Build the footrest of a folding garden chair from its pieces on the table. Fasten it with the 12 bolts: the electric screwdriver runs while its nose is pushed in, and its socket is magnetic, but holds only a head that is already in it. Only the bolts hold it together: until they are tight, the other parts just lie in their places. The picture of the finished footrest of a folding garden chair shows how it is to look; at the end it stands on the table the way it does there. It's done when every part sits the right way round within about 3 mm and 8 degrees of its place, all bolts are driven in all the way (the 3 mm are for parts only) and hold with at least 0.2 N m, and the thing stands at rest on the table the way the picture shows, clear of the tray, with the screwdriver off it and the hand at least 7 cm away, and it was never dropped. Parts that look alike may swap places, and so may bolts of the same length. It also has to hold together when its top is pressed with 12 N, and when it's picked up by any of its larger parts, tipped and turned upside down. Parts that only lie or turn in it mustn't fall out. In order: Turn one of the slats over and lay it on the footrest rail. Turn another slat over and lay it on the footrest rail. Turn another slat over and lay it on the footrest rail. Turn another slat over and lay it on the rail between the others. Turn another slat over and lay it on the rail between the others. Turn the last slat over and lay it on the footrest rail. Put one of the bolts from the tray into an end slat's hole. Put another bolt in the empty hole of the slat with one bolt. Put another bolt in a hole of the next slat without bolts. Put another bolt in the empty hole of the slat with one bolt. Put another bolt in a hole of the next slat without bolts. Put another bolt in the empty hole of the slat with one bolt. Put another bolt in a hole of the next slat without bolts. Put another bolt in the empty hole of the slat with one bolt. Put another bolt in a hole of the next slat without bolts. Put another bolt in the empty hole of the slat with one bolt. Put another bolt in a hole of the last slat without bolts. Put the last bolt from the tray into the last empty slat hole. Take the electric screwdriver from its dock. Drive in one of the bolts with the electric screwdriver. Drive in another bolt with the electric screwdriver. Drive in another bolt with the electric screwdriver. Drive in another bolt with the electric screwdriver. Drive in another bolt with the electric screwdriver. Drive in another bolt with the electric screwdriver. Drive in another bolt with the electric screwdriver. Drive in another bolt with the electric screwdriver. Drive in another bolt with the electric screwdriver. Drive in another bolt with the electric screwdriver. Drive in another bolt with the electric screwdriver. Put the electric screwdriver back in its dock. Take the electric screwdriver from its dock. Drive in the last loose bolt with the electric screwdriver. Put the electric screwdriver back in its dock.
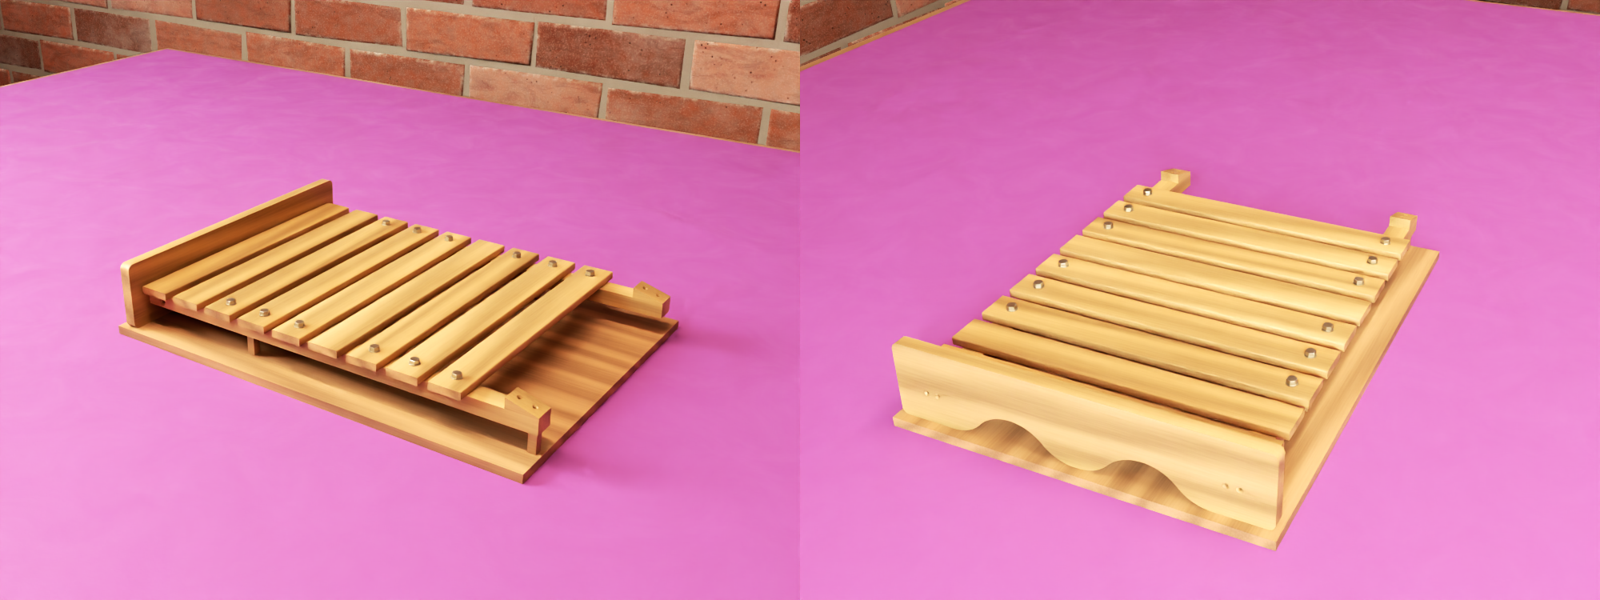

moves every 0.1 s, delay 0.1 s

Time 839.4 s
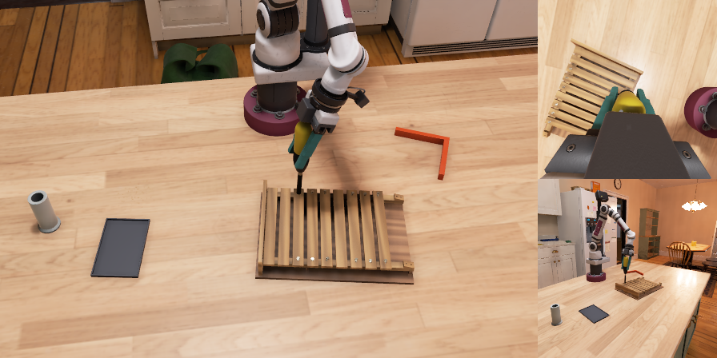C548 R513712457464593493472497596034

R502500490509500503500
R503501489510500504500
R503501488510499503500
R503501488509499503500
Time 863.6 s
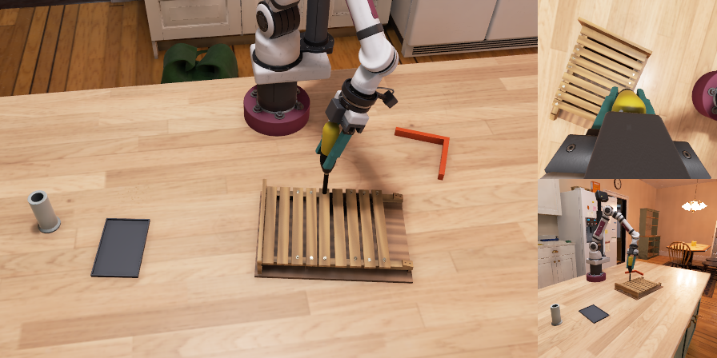C548 R527713458466593491472499596034

hold
hold
hold
hold
hold
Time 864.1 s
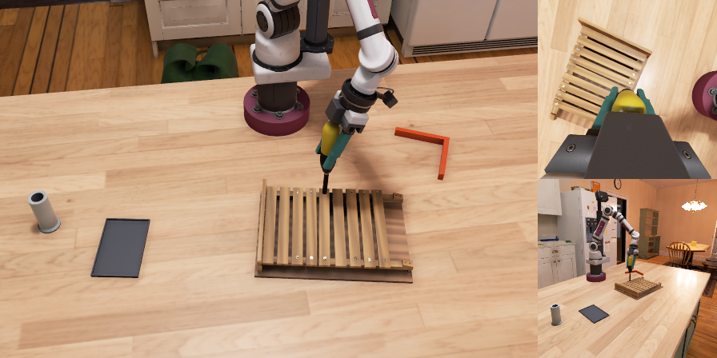C548 R527713458466593491472499596034

hold
hold
hold
hold
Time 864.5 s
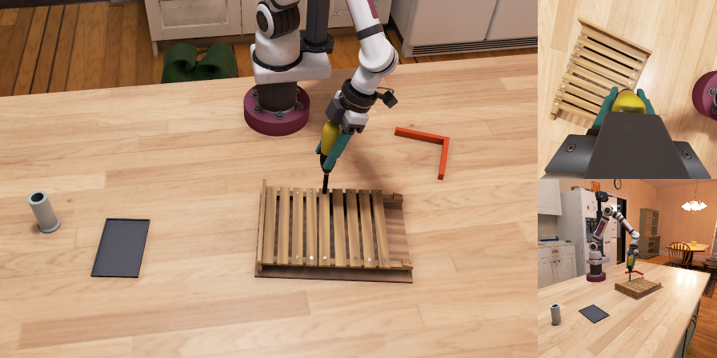C548 R527713458466593491472499596034

hold
hold
hold
hold
hold
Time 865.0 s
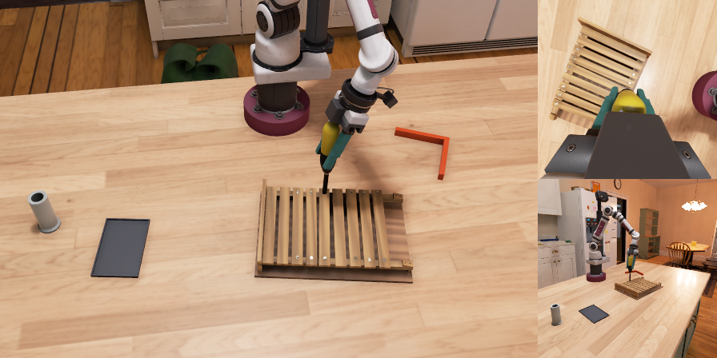C548 R527713458466593491472499596034

hold
hold
hold
hold
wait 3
